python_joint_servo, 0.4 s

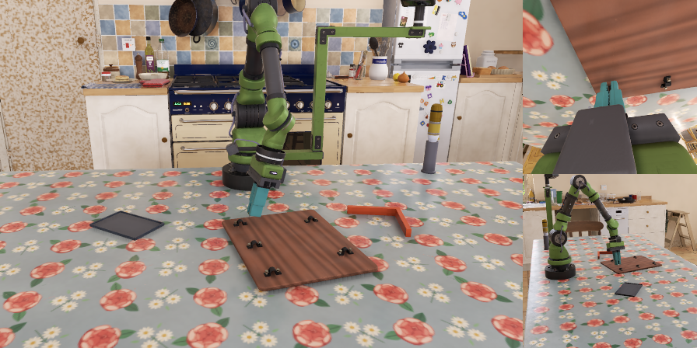R joints -9 19 -1 128 -37 40 -82, 330 -9 43, 6 -25 -97, 98 22 0, 6. Camera 1259 -83 433, -95 9 -31, 9 100 1
arm.servo_j([-0.161, 0.340, -0.020, 2.230, -0.642, 0.697, -1.438])
arm.gripper.move(0.006)

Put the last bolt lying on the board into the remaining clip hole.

arm.servo_j([-0.158, 0.347, -0.023, 2.228, -0.644, 0.688, -1.437])
arm.gripper.move(0.000)
